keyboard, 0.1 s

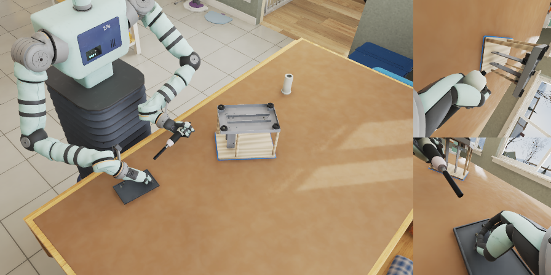R -229 1131 858, 14 93 35, 94 -1 -35, 0, tips 16 34 90, 16 45 91, 6 37 53. L -50 1013 1005, 72 -36 -59, -43 -90 1, 0, tips 31 -54 86, 16 -29 61, 4 -28 60. Base. Camera 1892, 1 72 69, 100 -1 0

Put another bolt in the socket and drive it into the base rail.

R> a1 w1 e4 L> f6 k1 j2
